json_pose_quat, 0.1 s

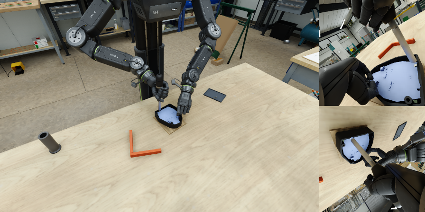R 508 -241 159, 94 -28 -20, 17 89 -43, 0, tips 31 54 86, 17 30 62, 5 30 62, -8 27 60, -19 28 57. L 529 -166 45, 17 -33 -93, -72 60 -34, 0, tips 15 -32 90, 15 -49 92, 5 -37 62, -8 -34 55, -18 -33 50. Base. Camera 946 -495 617, -63 34 -70, 49 87 -1
{"right": {"position": [0.508, -0.241, 0.159], "rotation": [0.590, -0.064, 0.771, -0.229], "gripper": 0.000, "thumb": [0.031, 0.054, 0.086], "index": [0.017, 0.030, 0.062], "middle": [0.005, 0.030, 0.062], "ring": [-0.008, 0.027, 0.060], "little": [-0.019, 0.028, 0.057]}, "left": {"position": [0.529, -0.166, 0.045], "rotation": [0.006, -0.407, 0.894, -0.190], "gripper": 0.000, "thumb": [0.015, -0.032, 0.090], "index": [0.015, -0.049, 0.092], "middle": [0.005, -0.037, 0.062], "ring": [-0.008, -0.034, 0.055], "little": [-0.018, -0.033, 0.050]}, "base": [0.000, 0.000, 0.000]}

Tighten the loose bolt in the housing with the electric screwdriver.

{"right": {"position": [0.509, -0.242, 0.159], "rotation": [0.588, -0.064, 0.773, -0.228], "thumb": [0.028, 0.063, 0.080], "index": [0.016, 0.036, 0.042], "middle": [0.005, 0.035, 0.042], "ring": [-0.008, 0.034, 0.038], "little": [-0.019, 0.033, 0.038]}, "left": {"position": [0.530, -0.166, 0.039], "rotation": [0.007, -0.408, 0.893, -0.193], "gripper": 0.003, "thumb": [0.015, -0.027, 0.092], "middle": [0.006, -0.037, 0.062], "little": [-0.017, -0.033, 0.049]}}
